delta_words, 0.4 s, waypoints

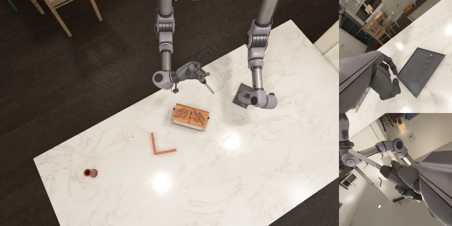R 163 941 450, 71 -45 -54, 60 -2 80, 0, tips 64 97 78, 20 32 76, 5 29 63, -10 28 59, -27 39 71. L 431 1300 466, -3 100 -6, 67 -2 -74, 1, tips 15 -35 108, 22 -58 110, 5 -44 74, -11 -40 66, -27 -38 59. Base. Camera 1358, 0 96 29, 100 0 0

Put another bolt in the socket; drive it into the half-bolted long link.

R right 1 up 1 tipaway 0t501499502i500500495m500502496r500501497l500500498 L right 24 down 35 away 14 tipaway 3 cw 22 tipright 2t500500500i500500500m500500499r500500499l500500500
